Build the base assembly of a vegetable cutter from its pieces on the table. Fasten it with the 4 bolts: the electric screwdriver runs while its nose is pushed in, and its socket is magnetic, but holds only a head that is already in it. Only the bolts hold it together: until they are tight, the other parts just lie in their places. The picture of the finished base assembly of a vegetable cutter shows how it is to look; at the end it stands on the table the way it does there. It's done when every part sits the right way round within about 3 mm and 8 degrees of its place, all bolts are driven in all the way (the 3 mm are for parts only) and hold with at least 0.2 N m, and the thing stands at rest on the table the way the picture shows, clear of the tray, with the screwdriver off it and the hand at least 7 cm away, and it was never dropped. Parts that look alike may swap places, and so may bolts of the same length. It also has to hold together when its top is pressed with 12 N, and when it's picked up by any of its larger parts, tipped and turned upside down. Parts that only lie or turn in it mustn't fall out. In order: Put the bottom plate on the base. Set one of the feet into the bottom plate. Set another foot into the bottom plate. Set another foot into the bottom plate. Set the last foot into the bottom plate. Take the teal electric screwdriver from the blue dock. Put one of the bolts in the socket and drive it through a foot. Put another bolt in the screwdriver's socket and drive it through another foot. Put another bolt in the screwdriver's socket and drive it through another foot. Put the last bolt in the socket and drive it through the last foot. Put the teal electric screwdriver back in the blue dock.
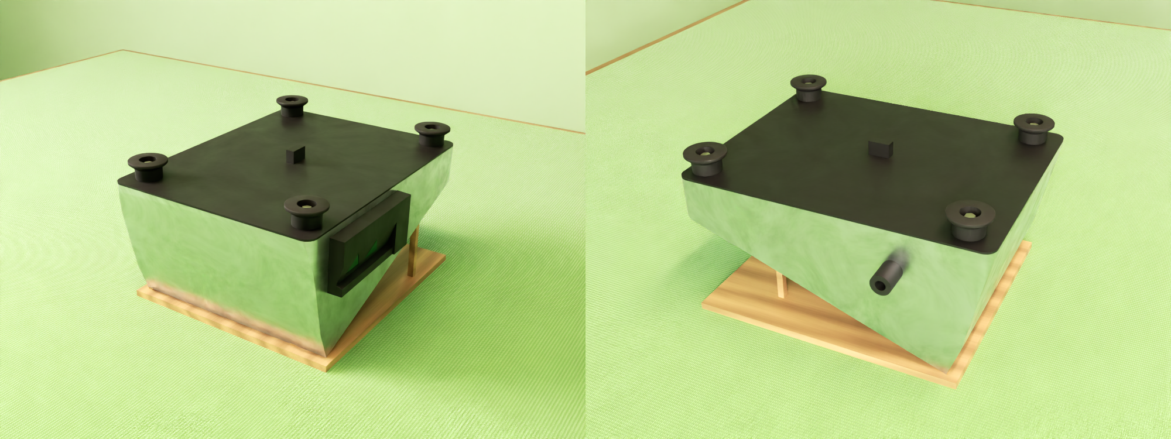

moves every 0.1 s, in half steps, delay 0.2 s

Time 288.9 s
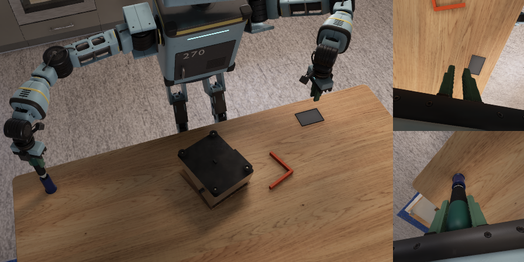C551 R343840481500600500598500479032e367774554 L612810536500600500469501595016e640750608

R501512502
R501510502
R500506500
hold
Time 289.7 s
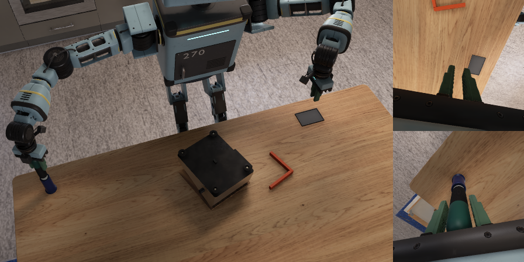C551 R343844481500600499598500479047e367774553 L612810536500600500469501595016e640750608

hold
hold
hold
hold
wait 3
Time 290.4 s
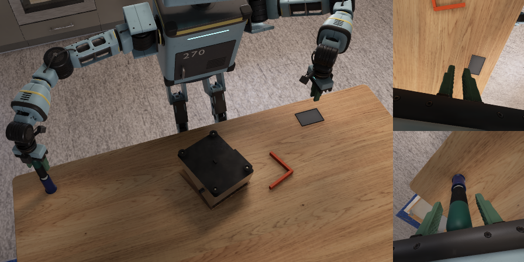C551 R343844481500600499598500479062e367774553 L612810536500600500469501595016e640750608

hold
R501482502
R501456502
R500430500
R500412500
R498406501
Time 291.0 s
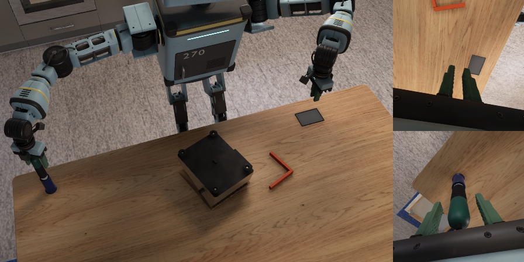C551 R343837481500600499598500479062e366774554 L612810536500600500469501595016e640750608

R498412501
R499430498
R500452497
R502472499
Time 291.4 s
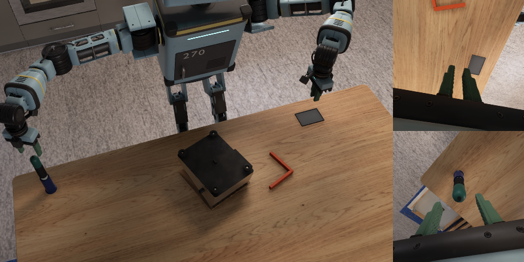C551 R343818481500600499598500478062e366771555 L612810536500600500469501595016e640750608

R502482499
R500490500
hold
hold
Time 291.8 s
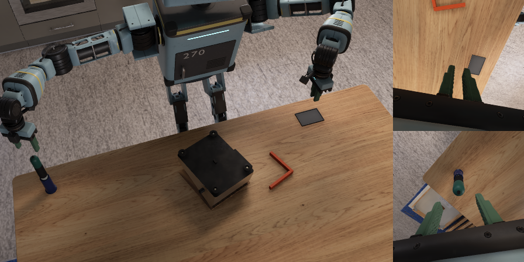C551 R343812481500600499598500479062e367770554 L612810536500600500469501595016e640750608

hold
hold
hold
hold
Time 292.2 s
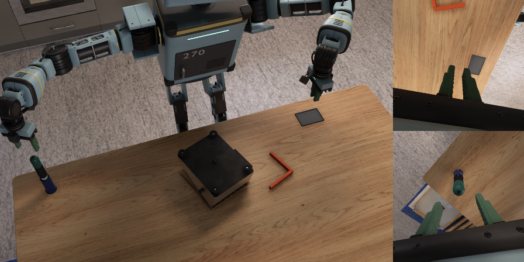C551 R343811481500600499598500479062e367770554 L612810536500600500469501595016e640750608

hold
hold
hold
hold
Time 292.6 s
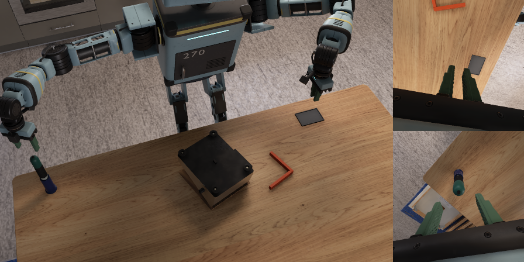C551 R343812481500600499598500479062e367770554 L612810536500600500469501595016e640750608

done
